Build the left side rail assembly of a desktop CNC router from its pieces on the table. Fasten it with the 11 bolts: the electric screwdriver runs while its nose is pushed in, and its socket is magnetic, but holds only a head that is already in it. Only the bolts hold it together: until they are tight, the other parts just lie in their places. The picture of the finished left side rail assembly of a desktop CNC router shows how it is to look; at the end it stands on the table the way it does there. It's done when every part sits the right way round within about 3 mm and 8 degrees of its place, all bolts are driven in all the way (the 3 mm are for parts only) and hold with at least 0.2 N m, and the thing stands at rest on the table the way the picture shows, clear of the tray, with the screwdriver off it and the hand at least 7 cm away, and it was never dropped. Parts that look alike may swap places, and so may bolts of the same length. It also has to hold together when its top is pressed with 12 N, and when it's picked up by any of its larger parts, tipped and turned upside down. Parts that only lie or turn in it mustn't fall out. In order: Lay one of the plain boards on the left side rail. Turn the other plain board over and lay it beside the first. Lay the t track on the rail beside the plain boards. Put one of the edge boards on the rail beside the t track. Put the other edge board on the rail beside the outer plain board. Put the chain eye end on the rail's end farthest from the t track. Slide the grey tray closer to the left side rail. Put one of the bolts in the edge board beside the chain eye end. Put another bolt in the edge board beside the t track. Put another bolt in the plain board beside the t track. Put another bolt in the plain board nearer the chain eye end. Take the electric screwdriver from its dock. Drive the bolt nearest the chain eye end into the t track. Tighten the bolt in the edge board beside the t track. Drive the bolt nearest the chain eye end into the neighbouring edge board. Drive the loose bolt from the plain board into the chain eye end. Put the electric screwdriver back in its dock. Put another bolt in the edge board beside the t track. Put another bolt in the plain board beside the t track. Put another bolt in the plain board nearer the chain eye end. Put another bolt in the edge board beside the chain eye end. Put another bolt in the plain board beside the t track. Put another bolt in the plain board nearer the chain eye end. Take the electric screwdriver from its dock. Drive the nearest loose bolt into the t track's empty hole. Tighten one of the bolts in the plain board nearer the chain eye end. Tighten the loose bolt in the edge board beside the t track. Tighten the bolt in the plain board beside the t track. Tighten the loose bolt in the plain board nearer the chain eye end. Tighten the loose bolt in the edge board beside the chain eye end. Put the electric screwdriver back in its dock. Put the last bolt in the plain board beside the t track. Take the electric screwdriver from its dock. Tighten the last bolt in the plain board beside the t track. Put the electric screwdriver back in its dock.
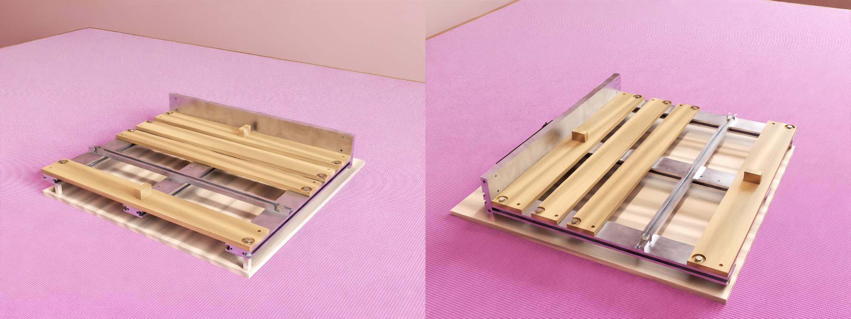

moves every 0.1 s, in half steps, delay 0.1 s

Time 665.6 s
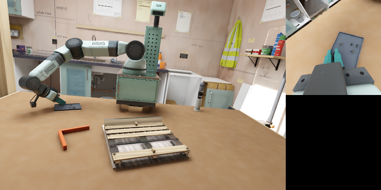C516 R386596491542564564584500446011e397513511

hold
hold
R500502500
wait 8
R500502500
hold
hold
hold
hold
hold
hold
hold
R500502500500500500489
hold
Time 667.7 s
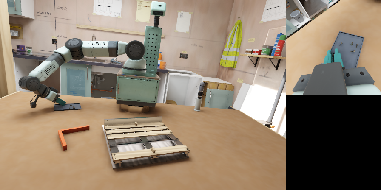C516 R386597491542564564584500446011e397513510

hold
hold
hold
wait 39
R501496502
R501478502
